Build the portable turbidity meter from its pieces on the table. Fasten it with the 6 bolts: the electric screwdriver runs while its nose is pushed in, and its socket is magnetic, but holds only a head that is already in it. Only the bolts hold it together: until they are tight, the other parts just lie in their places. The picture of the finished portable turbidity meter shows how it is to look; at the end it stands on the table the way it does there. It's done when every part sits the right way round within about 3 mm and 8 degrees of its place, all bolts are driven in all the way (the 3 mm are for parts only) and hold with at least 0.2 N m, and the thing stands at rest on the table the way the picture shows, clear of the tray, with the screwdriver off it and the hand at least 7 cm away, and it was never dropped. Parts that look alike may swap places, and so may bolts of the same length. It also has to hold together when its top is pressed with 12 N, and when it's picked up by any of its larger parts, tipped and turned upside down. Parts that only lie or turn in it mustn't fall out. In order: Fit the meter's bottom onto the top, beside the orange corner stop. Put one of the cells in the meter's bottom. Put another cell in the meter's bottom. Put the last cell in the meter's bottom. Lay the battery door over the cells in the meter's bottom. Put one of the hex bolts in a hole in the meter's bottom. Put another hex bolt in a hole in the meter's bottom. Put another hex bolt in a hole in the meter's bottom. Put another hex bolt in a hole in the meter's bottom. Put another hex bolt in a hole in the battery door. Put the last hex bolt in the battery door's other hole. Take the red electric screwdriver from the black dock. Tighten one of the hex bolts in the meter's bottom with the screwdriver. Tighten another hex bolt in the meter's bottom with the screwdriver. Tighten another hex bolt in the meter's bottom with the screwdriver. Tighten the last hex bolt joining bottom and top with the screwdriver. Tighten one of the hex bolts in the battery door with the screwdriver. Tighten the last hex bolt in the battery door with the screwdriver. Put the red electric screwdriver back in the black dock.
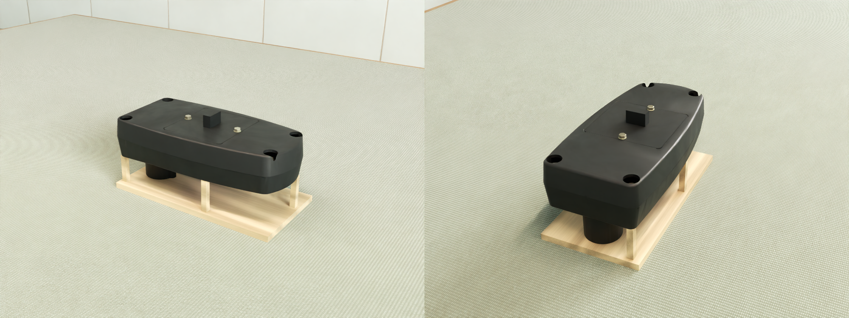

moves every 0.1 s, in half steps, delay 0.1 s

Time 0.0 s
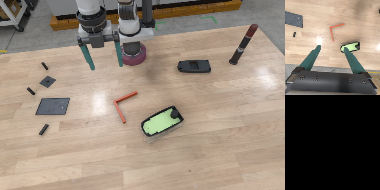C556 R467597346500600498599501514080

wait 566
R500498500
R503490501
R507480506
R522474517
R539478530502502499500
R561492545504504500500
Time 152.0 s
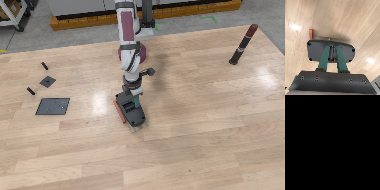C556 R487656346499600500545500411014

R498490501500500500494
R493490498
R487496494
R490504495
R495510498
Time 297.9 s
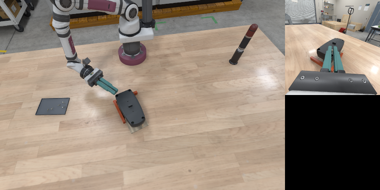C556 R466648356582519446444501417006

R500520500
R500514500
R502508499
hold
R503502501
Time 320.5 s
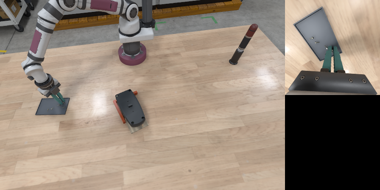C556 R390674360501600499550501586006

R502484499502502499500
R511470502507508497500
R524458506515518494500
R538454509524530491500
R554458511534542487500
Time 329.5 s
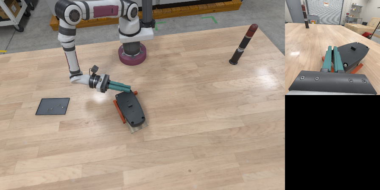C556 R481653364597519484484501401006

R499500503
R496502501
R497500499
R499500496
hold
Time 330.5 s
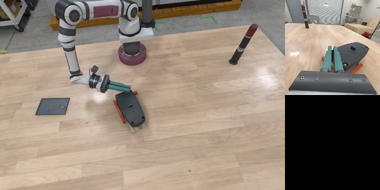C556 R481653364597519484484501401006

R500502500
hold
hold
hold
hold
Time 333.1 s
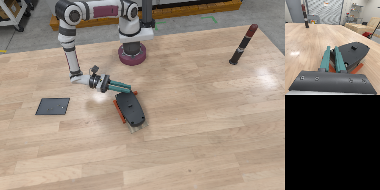C556 R481653364597519484484501401014

hold
hold
hold
hold
hold
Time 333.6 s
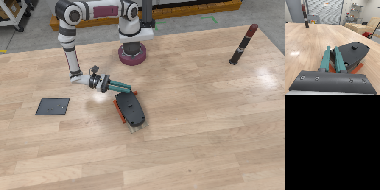C556 R481653364597519484484501401014

hold
hold
hold
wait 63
R494492500501498502500
R485482499500498506500
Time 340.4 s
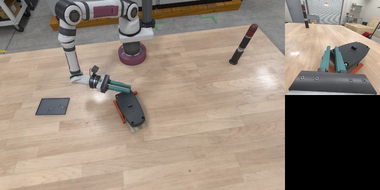C556 R480653364597520485484501401014

R464476497500496517500
R442478495500494528500
R415486492500492539500
R398496491499490548495
R389506490499488552500
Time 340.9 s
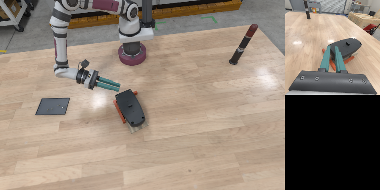C556 R463649362589545490490497401014

R386510489499488552500
R385514491501490551500
R385518491501490553500
R383520492500490554500
R383520492500488554500
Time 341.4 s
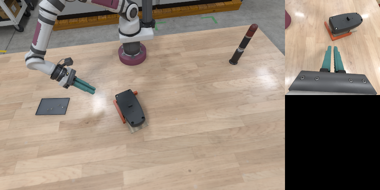C556 R433652360560580497502495400008

R381522493500488554500
R379526491500488554500
R378528490500490554500
R384530489500490554500
R399536490499490548500
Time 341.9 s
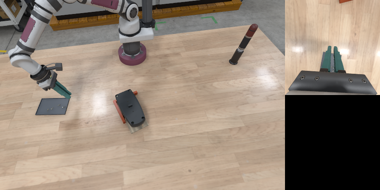C556 R402658358519598500513498401008

R420542493500492539500
R449538496500494528500
R473530498
R490518497498500507500
hold
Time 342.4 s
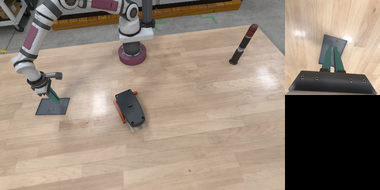C556 R390666356500600500517500402008

R500500500
hold
hold
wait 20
R500504500
R500512500
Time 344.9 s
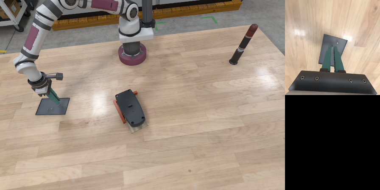C556 R390667356499600500517500401008

R501522502
R503528501
R501530502
R500524500
R500516500
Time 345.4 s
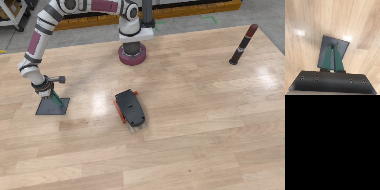C556 R390673357499600500517500401008

R500508500
hold
hold
R500498500500498500492
hold
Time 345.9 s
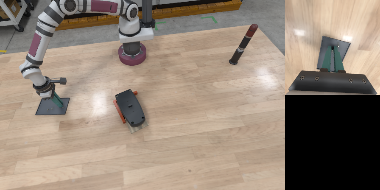C556 R390674357499600500518500402008

hold
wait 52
R500498500
R501488497
R507476495501502497500
R524460491500504489500
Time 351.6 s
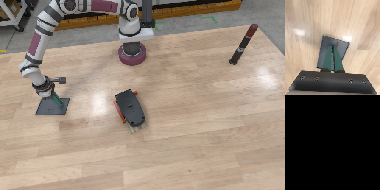C556 R391671356499600500518500402006

R547450484498508479500
R575446473496512467500
R596450467496514457500
R610454462494514451500
R615460459493516449500
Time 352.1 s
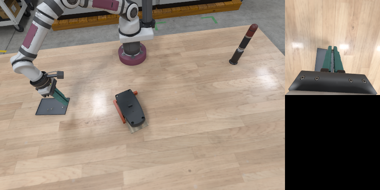C556 R410659349527596496506494400006

R617462459495516448500
R617464459495516448500
R615468459494516451500
R613470460494516451500
R613468460493516449500
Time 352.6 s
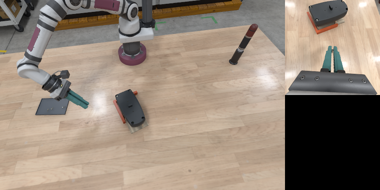C556 R440650339563577486489491401006

R614468458493516449500
R616472455493516449500
R614476456496516450500
R611484459496518450500
R606494463494518453500
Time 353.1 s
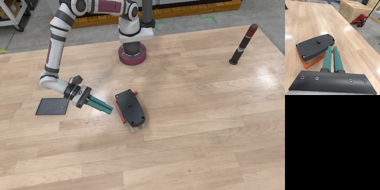C556 R470643328586543473472495404006

R592508466494516457500
R573518472495512465500
R544524481496508478500
R520522492498504490500
R507514497500502496500
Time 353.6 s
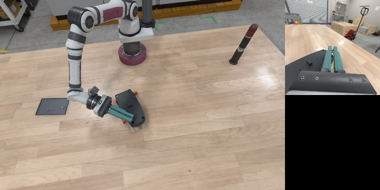C556 R486647322591519464463500407006

hold
hold
hold
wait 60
R500508500
R498518501
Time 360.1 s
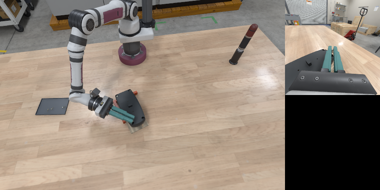C556 R486648322591519464463501407006

R498524501
R497522499
R499516498
R499508498
hold
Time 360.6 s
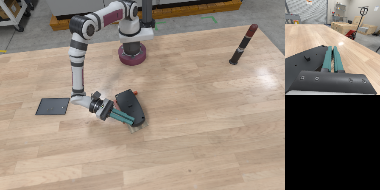C556 R486653322591519464463501407006

R503500501
hold
R501500502
R496500501
hold
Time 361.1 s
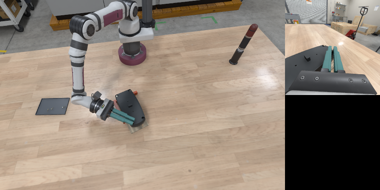C556 R486653322591519463463501407006

R497502499
R499502498
R501502497
R504502499
hold
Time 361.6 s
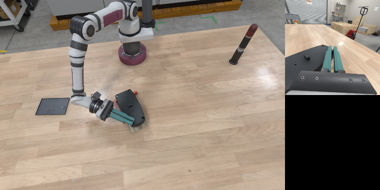C556 R486653322591519464463501407006

R501502502
hold
hold
R500500500
hold
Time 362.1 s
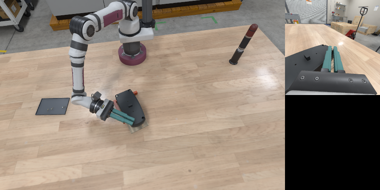C556 R486653322591519463463501407006

hold
hold
hold
hold
hold
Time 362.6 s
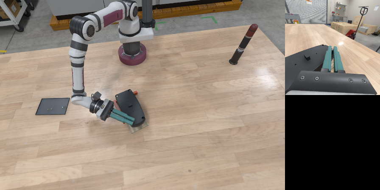C556 R486653322591519463463501407006

hold
hold
hold
hold
hold
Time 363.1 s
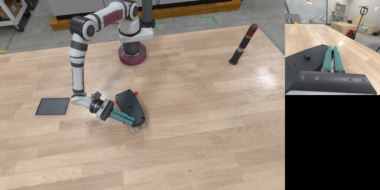C556 R486653322591519463463501407006

hold
hold
hold
hold
hold
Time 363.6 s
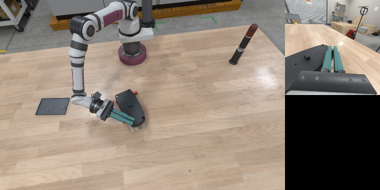C556 R486653322591519463463501407006

hold
hold
R500500500500500500514
R500500500500500500508
hold
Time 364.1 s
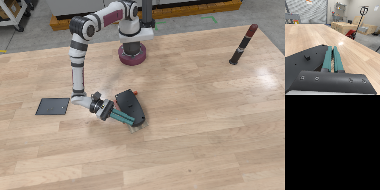C556 R486653322591519463463501407009

hold
hold
hold
hold
hold
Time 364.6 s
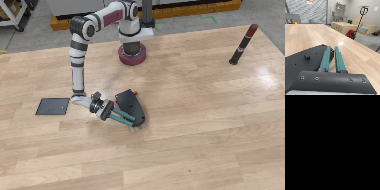C556 R486653322591519463463501407014

hold
hold
hold
hold
hold
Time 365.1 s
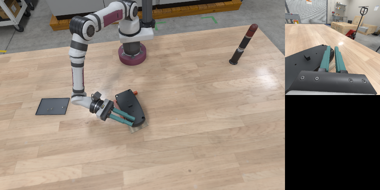C556 R486653322591519463463501407014

hold
hold
hold
hold
hold
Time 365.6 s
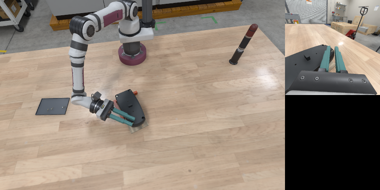C556 R486653322591519463463501407014

hold
hold
hold
hold
hold
